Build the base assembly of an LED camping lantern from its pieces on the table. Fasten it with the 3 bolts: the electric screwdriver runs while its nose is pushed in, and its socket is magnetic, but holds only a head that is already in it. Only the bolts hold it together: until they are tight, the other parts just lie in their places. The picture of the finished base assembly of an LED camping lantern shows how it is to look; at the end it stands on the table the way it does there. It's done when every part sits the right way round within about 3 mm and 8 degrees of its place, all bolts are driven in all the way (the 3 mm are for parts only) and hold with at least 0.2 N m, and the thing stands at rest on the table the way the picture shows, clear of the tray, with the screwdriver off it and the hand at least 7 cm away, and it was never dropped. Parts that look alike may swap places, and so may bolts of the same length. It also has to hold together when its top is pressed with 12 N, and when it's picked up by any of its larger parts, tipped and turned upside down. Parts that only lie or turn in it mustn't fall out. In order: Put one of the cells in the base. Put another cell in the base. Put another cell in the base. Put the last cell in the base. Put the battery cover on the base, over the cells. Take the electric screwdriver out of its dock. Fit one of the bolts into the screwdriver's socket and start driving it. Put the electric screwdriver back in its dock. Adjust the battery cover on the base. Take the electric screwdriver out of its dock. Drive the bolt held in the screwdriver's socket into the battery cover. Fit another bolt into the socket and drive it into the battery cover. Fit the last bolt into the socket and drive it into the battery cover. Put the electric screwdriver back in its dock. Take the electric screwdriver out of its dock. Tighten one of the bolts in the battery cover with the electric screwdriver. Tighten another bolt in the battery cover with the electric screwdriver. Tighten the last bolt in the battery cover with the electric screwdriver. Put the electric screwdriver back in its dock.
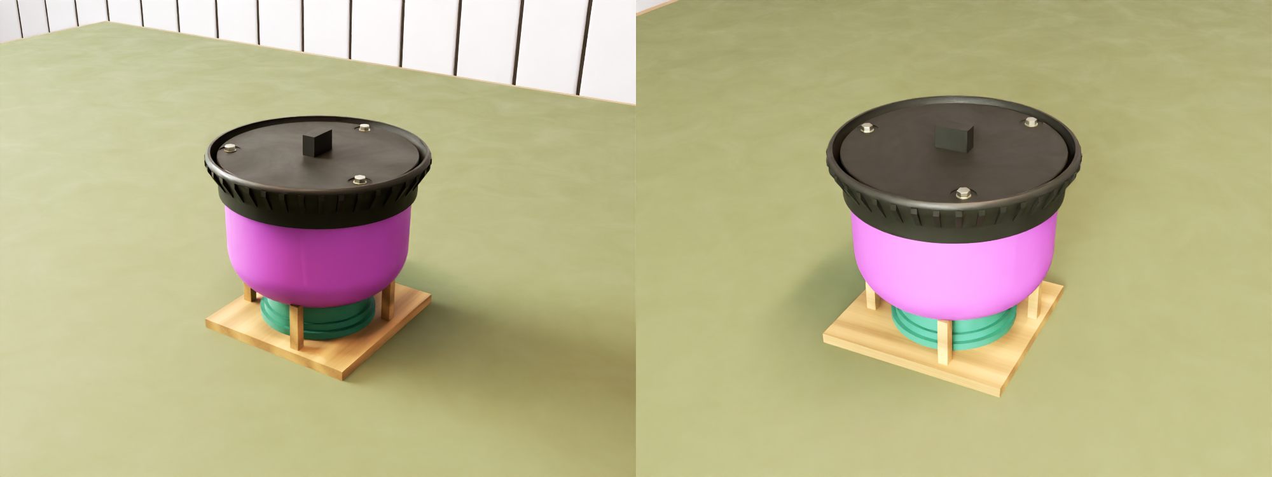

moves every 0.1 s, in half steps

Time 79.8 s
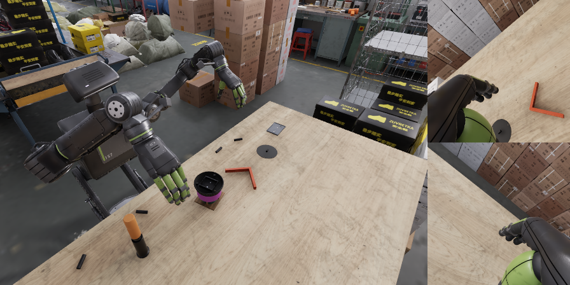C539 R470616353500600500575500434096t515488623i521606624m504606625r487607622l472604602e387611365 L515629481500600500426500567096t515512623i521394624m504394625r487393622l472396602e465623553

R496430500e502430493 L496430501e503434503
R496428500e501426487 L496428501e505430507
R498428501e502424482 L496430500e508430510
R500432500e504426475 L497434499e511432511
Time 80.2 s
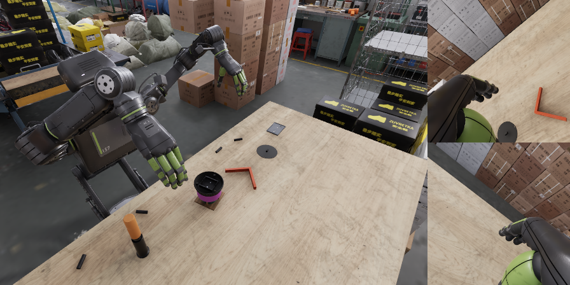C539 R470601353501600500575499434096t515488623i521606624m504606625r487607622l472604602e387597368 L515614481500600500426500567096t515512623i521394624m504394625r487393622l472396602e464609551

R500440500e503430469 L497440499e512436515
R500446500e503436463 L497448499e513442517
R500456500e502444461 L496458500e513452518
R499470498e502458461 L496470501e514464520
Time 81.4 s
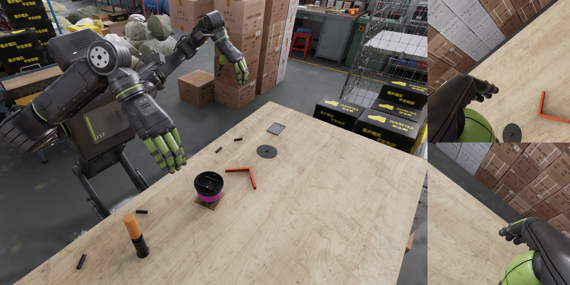C539 R470590353500600500575500434096t515488623i521606624m504606625r487607622l472604602e387583364 L515603481500600500426500567096t515512623i521394624m504394625r487393622l472396602e465596553

Ri498500500m500480498r500487501l500497502
Ri496500500m501453483r500460494l502476507
Ri495500500m502444459r502439468l506444494
Rm502461454r503449451l507439465
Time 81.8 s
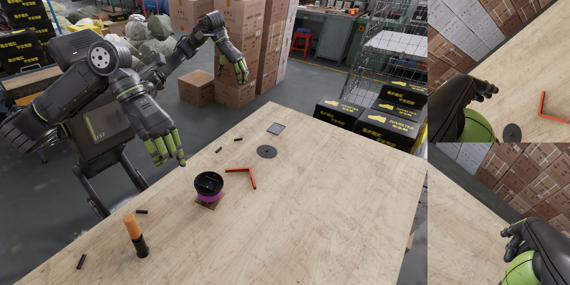C539 R470590353500600500575500434079t515488623i517606624m505559608r487565614l474576609e387583364 L515603481500600500426500567096t515512623i521394624m504394625r487393622l472396602e465595553

Ri498500500m501484467r502476453l504462454
Rr501495474l501490464
Rl500501488
Rl501500498
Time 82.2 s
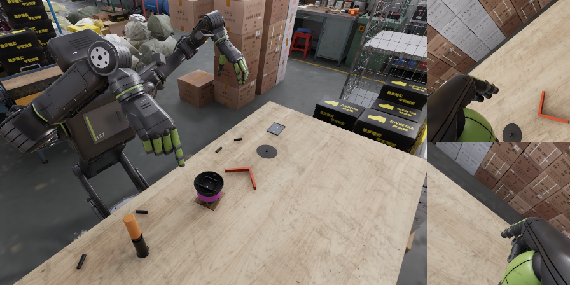C539 R470590353500600500575500434072t515488623i516605624m506543575r490540567l479538561e387583364 L515603481500600500426500567096t515512623i521394624m504394625r487393622l472396602e465595553

Rr500500499l501500498
Rl501500498
hold
Rl500501499
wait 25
R494496502t500504501i500496501
R483492513500504500500t500512501i500489501
R469490525500510500500t500511501i500488501
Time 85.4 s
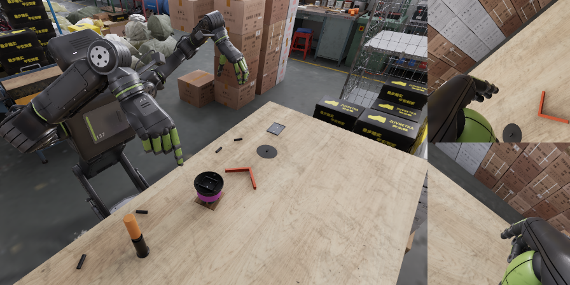C539 R469589354500600500574500433064t515493624i516600625m506543575r490540566l479539560e386582364 L515603481500600500426500567096t515512623i521394624m504394625r487393622l472396602e465595553

R453502541499518498500t500512499i500486495
R441520554500524500500t500510494i500487488e464494473
R437542560500526500500t500512487i501487483e455484476
R439556559500526500500t501511484i501490487e448472487
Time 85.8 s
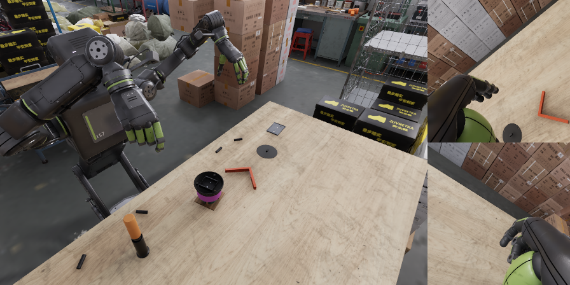C539 R458593365501600499563499422038t516509619i516581614m506543575r490540566l479539560e378580359 L515603481500600500426500567096t515512623i521394624m504394625r487393622l472396602e466595553

R443566558503526501500t501510488i501490494e452466503
R446566561503526501500t501513494i501490499e461458517
R448568560503528501500i500495500e474462521
R448568556501528502500t500504499i500496500e484468521
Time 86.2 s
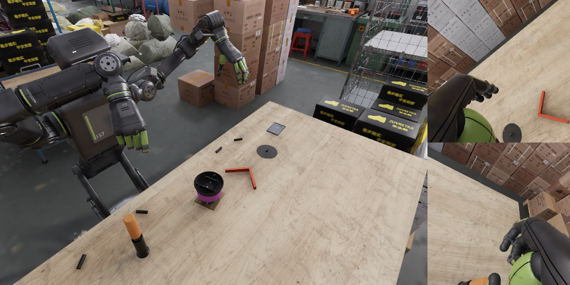C539 R448607376501600500548499412020t517521607i517570608m506543575r490540566l479539560e369573361 L515603481500600500426500567096t515512623i521394624m504394625r487393622l472396602e466595553

R450572549501526502500i500498500e493474522
R452576544503526501500
R458580541503526501500t500502500
R463582539501526502500t500501500e532502518
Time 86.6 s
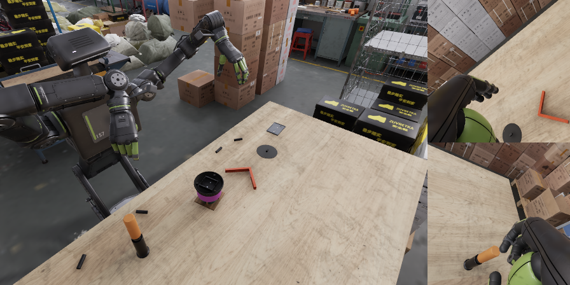C539 R437626388500600500527500404017t517523606i517568608m506543575r490540566l479539560e370570364 L515603481500600500426500567096t515512623i521394624m504394625r487393622l472396602e466595553

R464582535500528500500t501504499i501495498m501501498r500500499l500500499
R461582532500528500500t501507498i502492497m501500497r500500497l501500497
R464584529500526500500t501508498i502492497m500500497
R469588526500526500500t500500501i499504502m500500501r500500501l500500501
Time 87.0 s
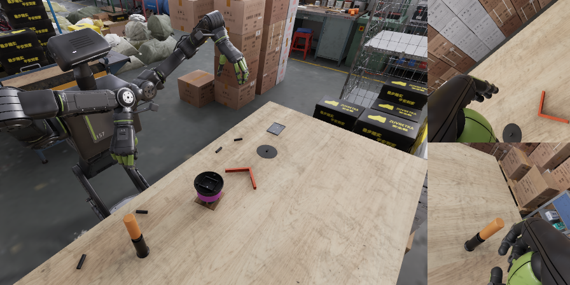C539 R430644395500600500507500400007t518530605i519561605m506543572r490540564l479539558e378572368 L515603481500600500426500567096t515512623i521394624m504394625r487393622l472396602e465595553

R473588525502528499500l500500502e557522521
R474586522502528499500
R476590522500526500500m500500501e564550512
R479594518501526502500t500499500
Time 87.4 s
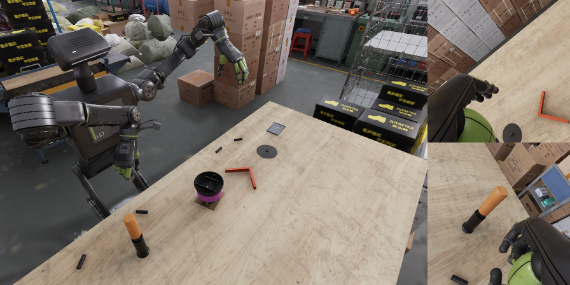C539 R424664400500600500487500401013t517527607i517567608m506543574r490540566l479539560e391579371 L515603481500600500426500567096t515512623i521394624m504394625r487393622l472396602e466595553

R480598514500526500500
R482596513500526500500e555572509
R485594512502526499500e549604488
R488596509502528499500e537632473
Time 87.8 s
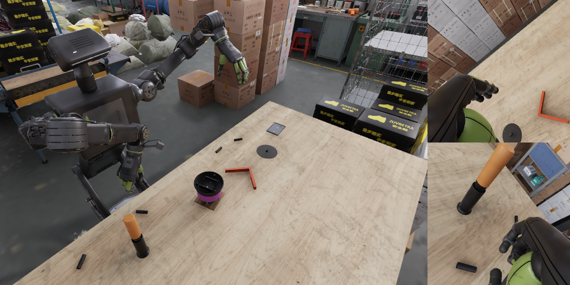C539 R421685403499600500467500405013t517527606i517567608m506543574r490540566l479539560e403597372 L515603481500600500426500567096t515512623i521394624m504394625r487393622l472396602e465595553

R490596508500526500500e524644474
R490594508499524498500e513632484
R490578508499520498500e504602494
R488558507500516500500
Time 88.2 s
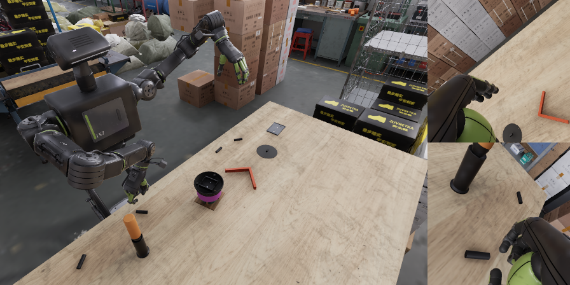C539 R420705405500600500451500413013t517527606i517567608m506543574r490540566l479539560e407624368 L515603481500600500426500567096t515512623i521394624m504394625r487393622l472396602e466595553

R489532504
R496508500
hold
hold
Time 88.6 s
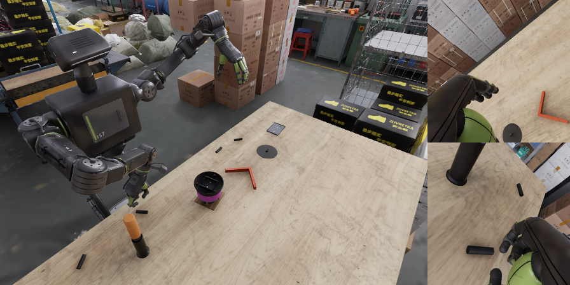C539 R418709405499600500448500415013t517527606i517567608m506543574r490540566l479539560e407628368 L515603481500600500426500567096t515512623i521394624m504394625r487393622l472396602e465595553

hold
hold
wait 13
R497502499499494498500
R500506494499484498500
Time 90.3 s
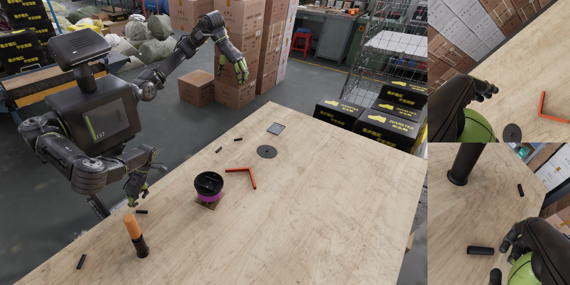C539 R419710405500600500449500414013t517527606i517567608m506543574r490540566l479539560e407628368 L515603481500600500426500567096t515512623i521394624m504394625r487393622l472396602e465595553

R500512489500476500500
R499516485500470500500
R499516485500468500500
R499514485502468499500
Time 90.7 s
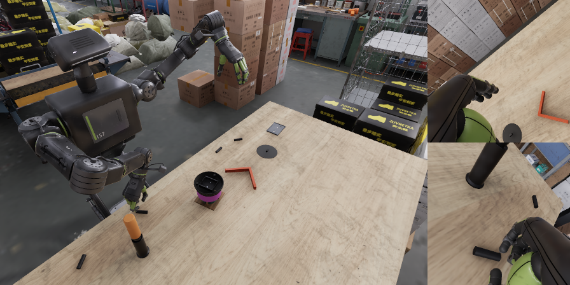C539 R419713403500600500465500406013t517527606i517567608m506543574r490540566l479539560e407627368 L515603481500600500426500567096t515512623i521394624m504394625r487393622l472396602e465595553

R498514484502468499500
R498516484499468498500e492504490
R500516487499474498500e489518489
R501516491500484500500e489524489
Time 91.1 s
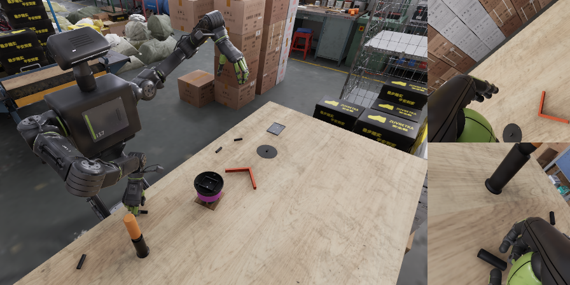C539 R419716400500600500489500401013t517527606i517567608m506543574r490540566l479539560e405628365 L515603481500600500426500567096t515512623i521394624m504394625r487393622l472396602e466595553

R500516494
R499516498499498498500e493526494
R497512499
hold
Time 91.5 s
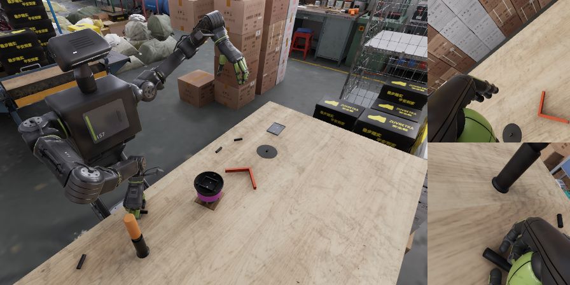C539 R419721399500600500494500400013t517527606i517567608m506543574r490540566l479539560e403633364 L515603481500600500426500567096t515512623i521394624m504394625r487393622l472396602e465595553

R498500501500500500500
R498500501t500505500i500495500
hold
Ri501494500
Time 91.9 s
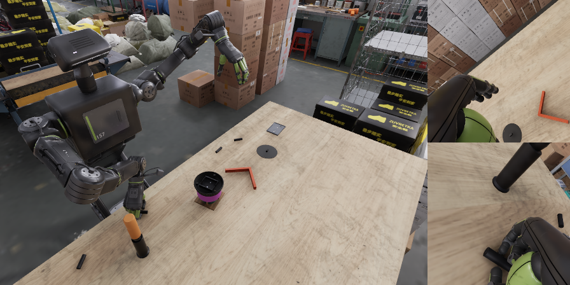C539 R419721399500600500494500400008t517530606i517564608m506543574r490540566l479539560e403633364 L515603481500600500426500567096t515512623i521394624m504394625r487393622l472396602e465595553

Ri501494500
Rt500501500i501494500
Rt500501500i500494500
Ri500499499
